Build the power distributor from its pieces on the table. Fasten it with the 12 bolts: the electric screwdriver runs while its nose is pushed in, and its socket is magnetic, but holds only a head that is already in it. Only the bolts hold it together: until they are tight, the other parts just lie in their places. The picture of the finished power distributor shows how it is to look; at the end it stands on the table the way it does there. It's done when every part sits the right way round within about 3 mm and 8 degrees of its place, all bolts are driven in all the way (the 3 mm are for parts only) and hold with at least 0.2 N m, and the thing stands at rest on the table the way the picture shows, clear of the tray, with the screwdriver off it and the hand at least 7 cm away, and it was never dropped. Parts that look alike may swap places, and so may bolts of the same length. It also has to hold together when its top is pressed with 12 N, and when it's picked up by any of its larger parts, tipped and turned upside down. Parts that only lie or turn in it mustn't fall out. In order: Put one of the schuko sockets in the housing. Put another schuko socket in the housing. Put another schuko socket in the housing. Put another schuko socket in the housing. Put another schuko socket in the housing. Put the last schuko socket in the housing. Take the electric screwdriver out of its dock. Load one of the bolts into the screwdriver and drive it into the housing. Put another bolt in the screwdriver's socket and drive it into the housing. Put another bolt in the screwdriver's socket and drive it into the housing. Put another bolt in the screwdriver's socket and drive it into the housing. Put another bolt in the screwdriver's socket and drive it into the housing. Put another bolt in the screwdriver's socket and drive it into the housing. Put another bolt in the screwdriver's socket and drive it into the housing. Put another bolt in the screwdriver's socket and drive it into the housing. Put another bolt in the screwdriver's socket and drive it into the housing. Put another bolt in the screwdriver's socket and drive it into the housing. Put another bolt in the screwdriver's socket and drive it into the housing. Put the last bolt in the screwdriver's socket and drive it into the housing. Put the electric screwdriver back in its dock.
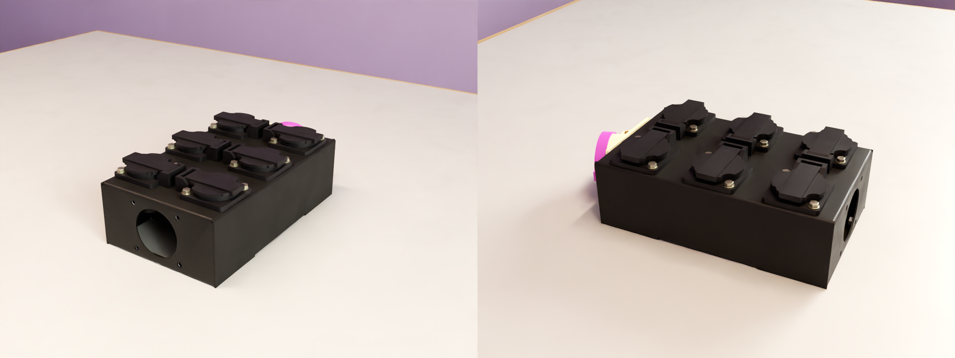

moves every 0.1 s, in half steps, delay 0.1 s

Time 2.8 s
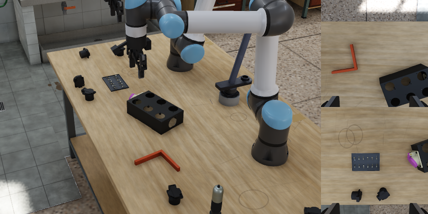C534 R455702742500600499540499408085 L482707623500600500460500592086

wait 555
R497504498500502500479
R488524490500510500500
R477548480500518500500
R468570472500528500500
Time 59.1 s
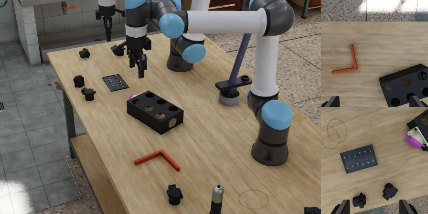C534 R443726732500600500507500400064 L482707623500600500460500592086

R456588462499534502500
R456588462499534502500
R454590460499536502500
R453590462499536502500
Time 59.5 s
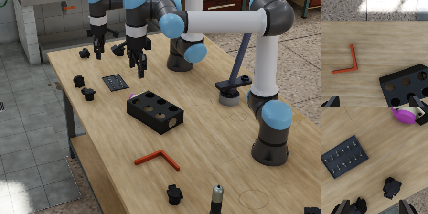C534 R433746724501600500480500402064 L482707623500600500460500592086

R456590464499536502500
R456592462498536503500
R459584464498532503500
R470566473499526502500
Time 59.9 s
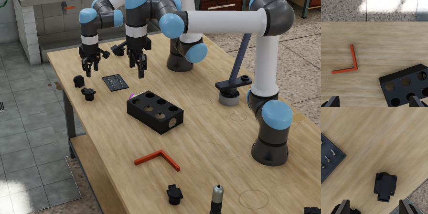C534 R424765716501600500456500410064 L482707623500600500460500592086

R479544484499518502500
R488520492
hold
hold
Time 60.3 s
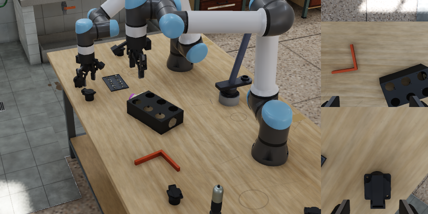C534 R421771714500600499449500414064 L482707623500600500460500592086

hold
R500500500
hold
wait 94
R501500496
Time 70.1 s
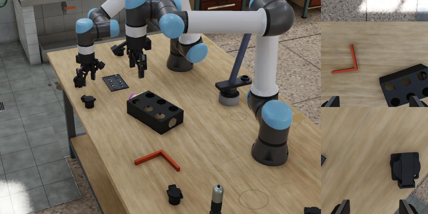C534 R421771714500600499449499414064 L482707623500600500460500592086

R501500479500498500500
R505498460500496500500
R507500442500494500500
R506500432500492500500
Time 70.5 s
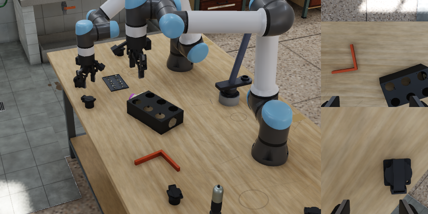C534 R422770706500600499451499413064 L482707623500600500460500592086

R506500444500492500500
R504498462
R500500481
L500500500
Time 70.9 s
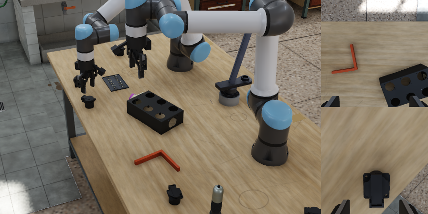C534 R423771697500600500454500411064 L482707623500600500460500592086

hold
hold
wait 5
R500500500500498500500
hold
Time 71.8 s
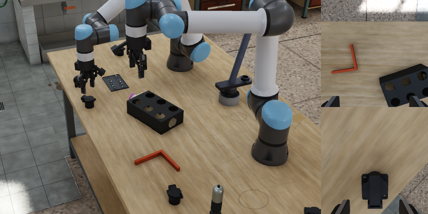C534 R423771697500600499455499411064 L482707623500600500460500592086

hold
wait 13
R500512500
R500526500
R500540500
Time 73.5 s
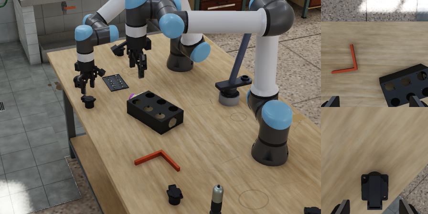C534 R423773697500600499455499411064 L482707623500600500460500592086

R498544499502500501500
R500542500
R500532500
R500522500
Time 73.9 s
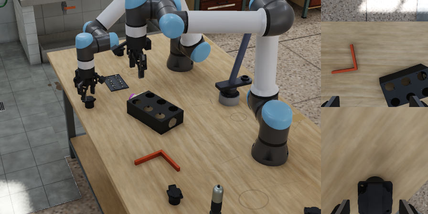C534 R422782697500600500455500411064 L482707623500600500460500592086

R500514500
R500506500
R500504500500500500471
R500500500
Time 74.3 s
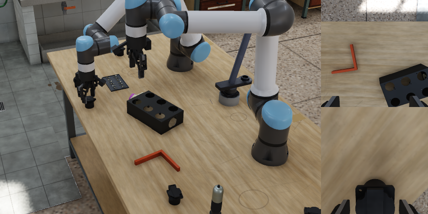C534 R422784697500600500455500411064 L482707623500600500460500592086

hold
hold
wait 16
R500498500
R500486500
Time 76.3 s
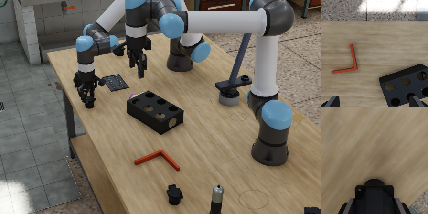C534 R422784697500600500455500411049 L482707623500600500460500592086

R501466498
R507444497500498500500
R515430495501492498500
R536424492501484496500
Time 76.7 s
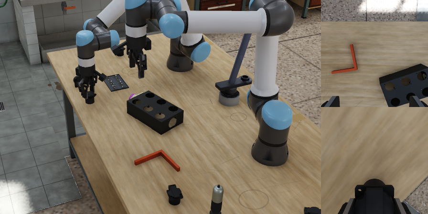C534 R424773696499600500457500409049 L482707623500600500460500592086

R558430488502476494500
R575436484502468494500
R586448482503464492500
R593460482501464491500
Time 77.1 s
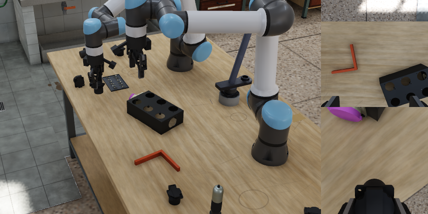C534 R440759693503600501479502402049 L482707623500600500460500592086

R593474482501464491500
R593486482501462491500
R590492483502462494500
R590496483502462494500
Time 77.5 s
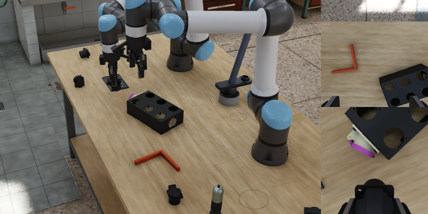C534 R460755689507600504507503400049 L482707623500600500460500592086

R590496483501464491500
R592500484501464491500
R589500481500462493500
R587498483501462491500
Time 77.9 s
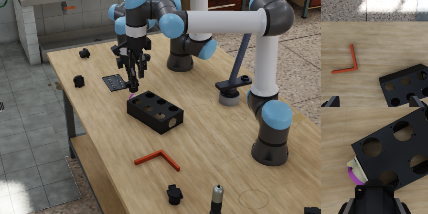C534 R480755685511599507535503406049 L482707623500600500460500592086

R587500483501464491500
R590500483501464491500
R590502483501464491500
R578514484500468493500
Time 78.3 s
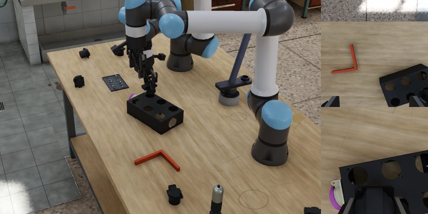C534 R499755682514598511559501419049 L482707623500600500460500592086

R561528487500474493500
R533532493501486496500
R511526498
R501514498
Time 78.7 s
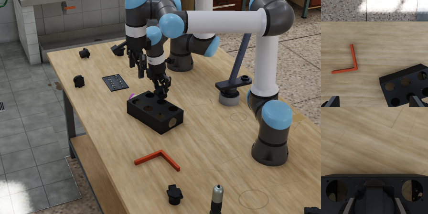C534 R508761680515598514569500427049 L482707623500600500460500592086

R500504500
hold
hold
hold
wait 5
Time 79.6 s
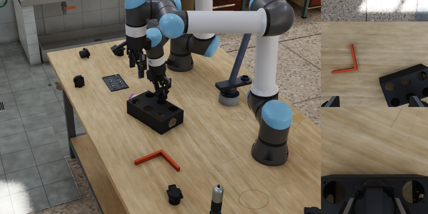C534 R508762680515598514568500427049 L482707623500600500460500592086

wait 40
R498504499
R497508498
R497508498
R498508499
R498508499
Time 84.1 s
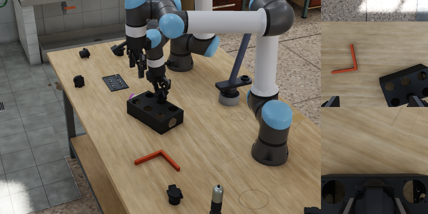C534 R507763680515598514568500427049 L482707623500600500460500592086

R498508499
R497508498500498500500
R497508498
R498506499
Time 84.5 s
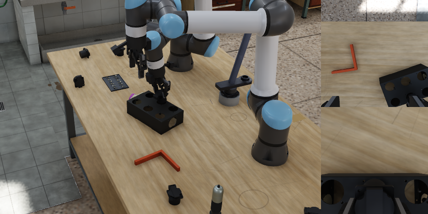C534 R507765679515598514569500428049 L482707623500600500460500592086

R498504499
R497502498
R495502497
R496500495
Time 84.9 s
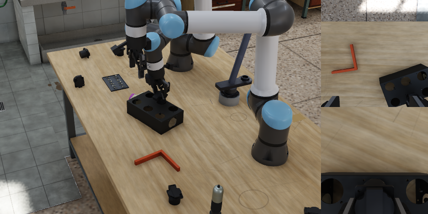C534 R506766679515598514569500428049 L482707623500600500460500592086

R497500498498500503500
R500502500495500508500
R502502501490500512500
R501502503488500514500
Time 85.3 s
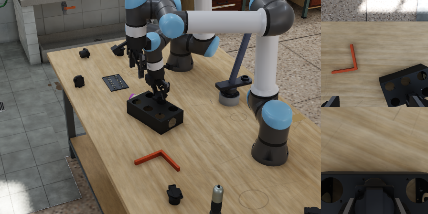C534 R506766679512599512569500428049 L482707623500600500460500592086

R501502503488500514500
R502504504490500512500
R502506504491500511500
R502508504493500507500
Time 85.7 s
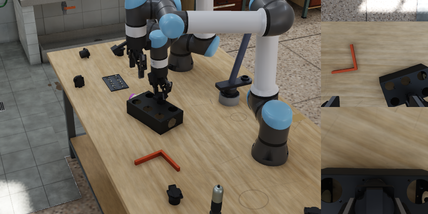C534 R507767680504600503569500428049 L482707623500600500460500592086

R501508503494500506500
R502508504497500505500
R502508504
R501510503
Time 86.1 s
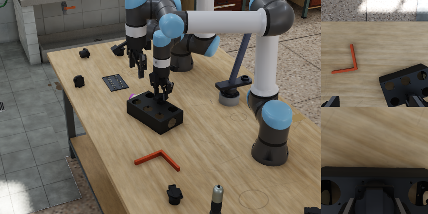C534 R508769680500600499569500428049 L482707623500600500460500592086

R501512503
R501512503
R501512503
R501512503
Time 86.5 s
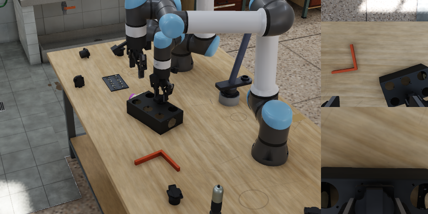C534 R508771680499600499569500428049 L482707623500600500460500592086

R501512503
R501512503
R501510503
R501510503
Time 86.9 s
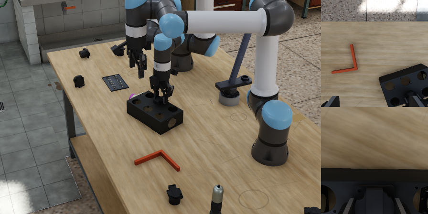C534 R508773680499600499569500428049 L482707623500600500460500592086

R501510503
R501508503
R501506503
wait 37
R501508503500500500515
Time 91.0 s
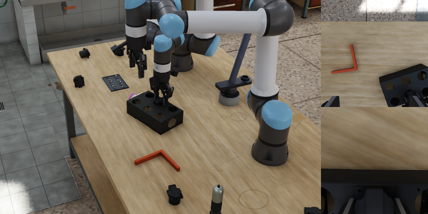C534 R508774680499600499569500428049 L482707623500600500460500592086

R501508503500500500509
hold
hold
hold
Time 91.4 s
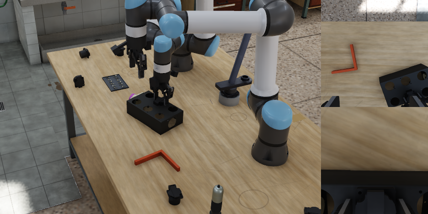C534 R508775680499600499569500428058 L482707623500600500460500592086

R500500500
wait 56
R500492500
R500478500
R497460505
R491448513499500497500
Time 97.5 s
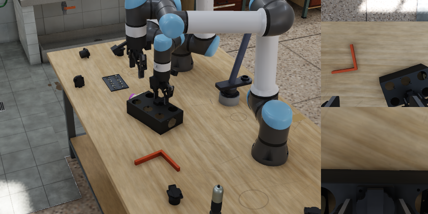C534 R508772681499600499569500428058 L482707623500600500460500592086

R479452532498502496519
R461478563496504495500
R449502581492506495500
R446510586490506493500
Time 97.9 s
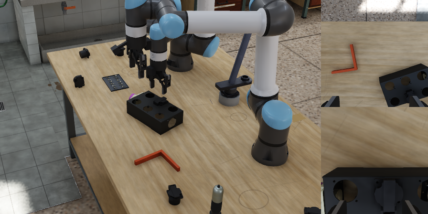C534 R501764690502600496567496426077 L482707623500600500460500592086

R445510588492504495500
R444508590492504497500
R445506588491506499500
R445506588490506501500
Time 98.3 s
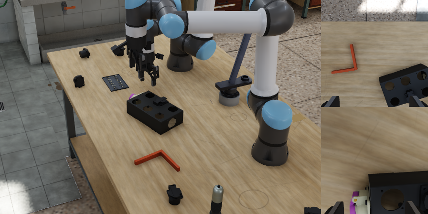C534 R489766710505599488564487425077 L482707623500600500460500592086

R446508586490504501500
R443510587489504502500
R443510587491506503500
R442510589490506505500
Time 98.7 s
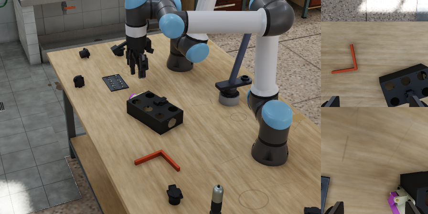C534 R477768728504597478562480424077 L482707623500600500460500592086

R444510590491506506500
R445508588491506506500
R446508586492504509500
R442506589492506512500
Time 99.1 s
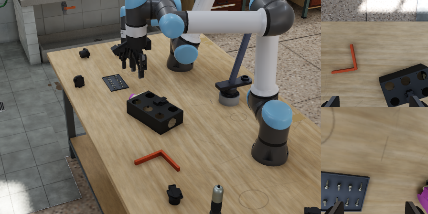C534 R465770748499595469560476423077 L482707623500600500460500592086

R441508590493506510500
R441508590493506510500
R444508590494506513500
R444506590495506516500
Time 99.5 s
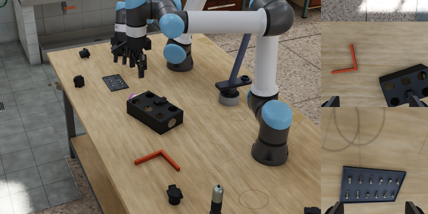C534 R452772767490593463558476423077 L482707623500600500460500592086

R444508590495506516500
R445510588497508515500
R443510587497508515500
R440510588498508518500
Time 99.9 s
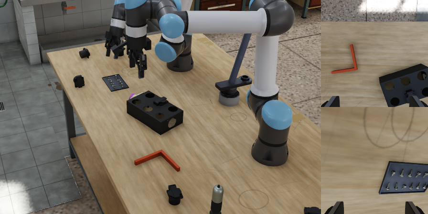C534 R440773787478589460557479421077 L482707623500600500460500592086

R441510590500508519500
R443508591502508518500
R443506591502508518500
R442508589504508519500
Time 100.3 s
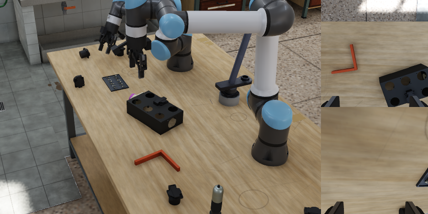C534 R428775806465585461555486418077 L482707623500600500460500592086

R441510590506508520500
R442508589506510520500
R447506580505510518500
R461506560506506513500
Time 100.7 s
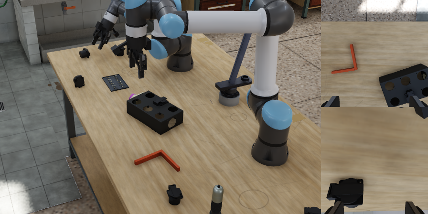C534 R415776826451580466552496414077 L482707623500600500460500592086

R477504535505504508500
R488502514
hold
hold
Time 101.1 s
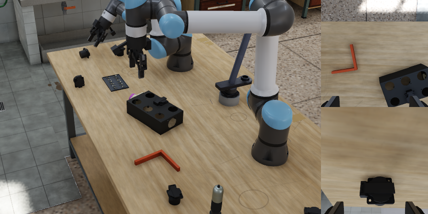C534 R411777832447579469550500413077 L482707623500600500460500592086

hold
R500500500
hold
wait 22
R499504497
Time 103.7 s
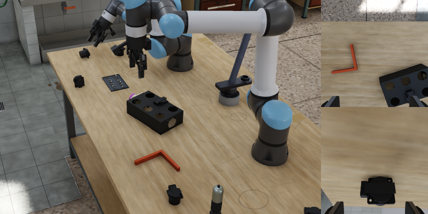C534 R411777832447579470550500413077 L482707623500600500460500592086

R494512494
R489522488
R485530483500498500500
R483532482
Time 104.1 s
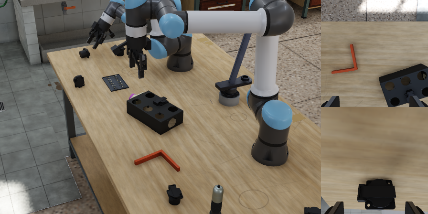C534 R409781830447579469550500414077 L482707623500600500460500592086

R483528486500498500500
R486522488
R488520492
R490516493
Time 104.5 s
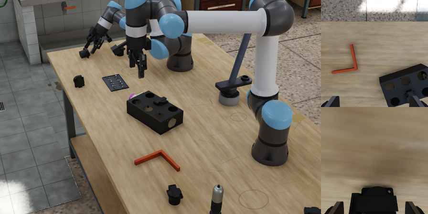C534 R406787827448579469551500414077 L482707623500600500460500592086

R493510496
R495506497
hold
R499500502499500502471
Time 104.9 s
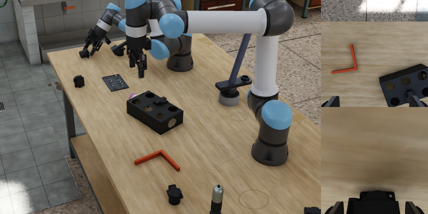C534 R404789826448579469551500414077 L482707623500600500460500592086

hold
R500500500500500500500
hold
hold
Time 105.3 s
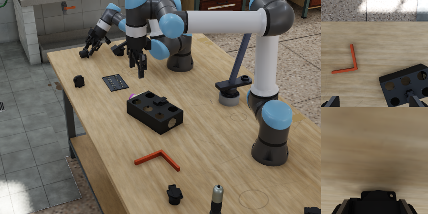C534 R404788827447579468551500414062 L482707623500600500460500592086

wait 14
R500500500
R500486500
R501470498
R508452488497502498500
R516442472493504493500
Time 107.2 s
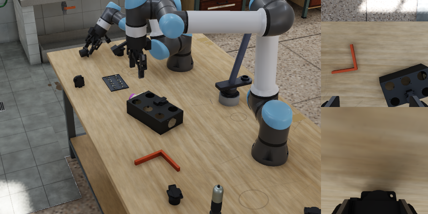C534 R405784826447579468551499414062 L482707623500600500460500592086

R528452447486508488500
R540472424479510481500
R546482411477512477500
R546482411478512476500
